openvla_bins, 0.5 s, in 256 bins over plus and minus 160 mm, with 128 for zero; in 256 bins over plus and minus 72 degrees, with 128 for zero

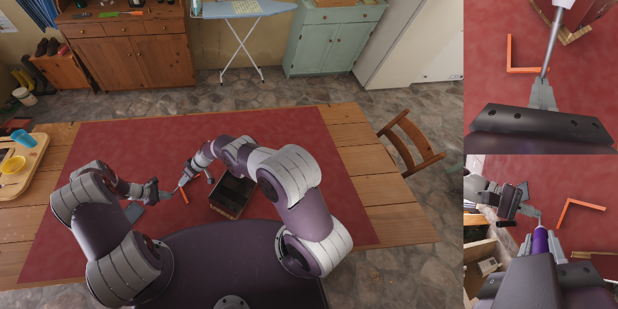R -209 115 892, -56 58 59, 43 -40 81, 31. L -309 204 978, 60 26 76, 30 80 -52, 1. Base. Camera 1806, 0 -54 -84

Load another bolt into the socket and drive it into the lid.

128 127 129 156 99 98 56 128 128 128 128 128 128 0 128 128 128
